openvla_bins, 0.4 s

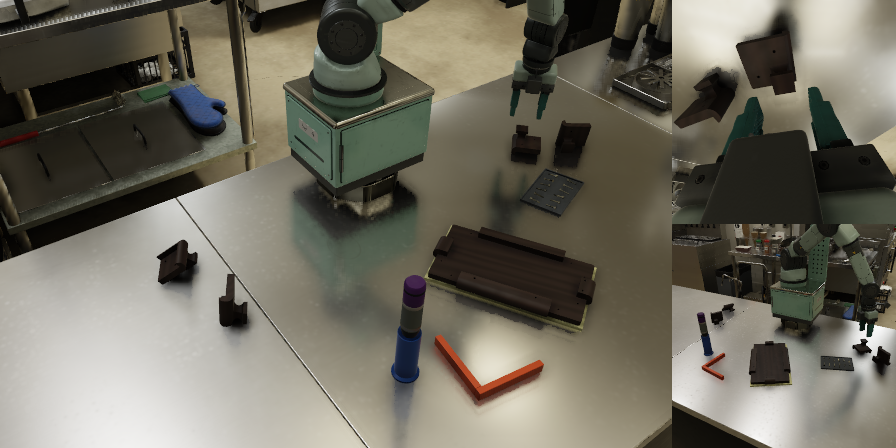R 466 -277 1522, 3 70 71, -97 -16 19, 52. Camera 882, 0 -76 -65

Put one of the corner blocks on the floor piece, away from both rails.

128 143 140 126 127 127 131
